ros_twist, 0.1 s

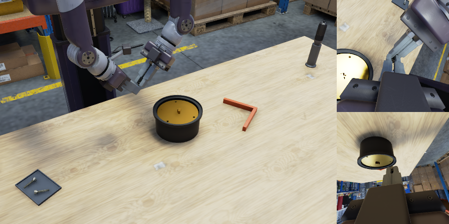R 413 -13 930, -1 67 -74, -100 -1 1, 5. L 415 10 950, 0 -66 -75, -87 -37 33, 9. Base. Camera 1209 -379 1517, -67 41 -62, 53 85 0

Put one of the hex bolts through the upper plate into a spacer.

right_twist: {linear: {x: -0.008, y: 0.002, z: -0.001}, angular: {x: -0.02, y: 0.01, z: -0.03}}
right_gripper: {position: 0.019}
left_twist: {linear: {x: 0.000, y: 0.000, z: 0.000}, angular: {x: 0.00, y: 0.00, z: 0.00}}
left_gripper: {position: 0.000}
cmd_vel: {linear: {x: 0.000, y: 0.000}, angular: {z: 0.00}}
